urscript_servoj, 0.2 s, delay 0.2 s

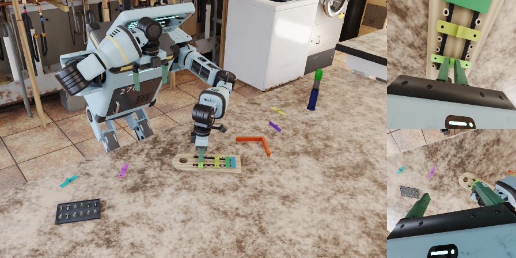R joints 142 28 -68 103 -64 115 -96, 417 -115 345, 0 -1 -100, 0 100 -1, 110. L joints 111 10 -83 74 77 -92 112, 570 18 34, 0 0 -100, 75 -66 0, 14. Torso joints 329. Base. Camera 1482 -771 915, -66 54 -53, 62 79 3
servoj([2.4736, 0.4871, -1.1902, 1.7998, -1.1175, 1.9988, -1.6695]) # right
rq_move(0) # right
servoj([1.9315, 0.1699, -1.4418, 1.2858, 1.3525, -1.6023, 1.9471]) # left
rq_move(223) # left
set_torso([0.329])
set_base([0.000, 0.000, 0.0000])

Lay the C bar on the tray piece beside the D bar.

servoj([1.9500, 0.1778, -1.4261, 1.3001, 1.3661, -1.6269, 1.9511]) # left
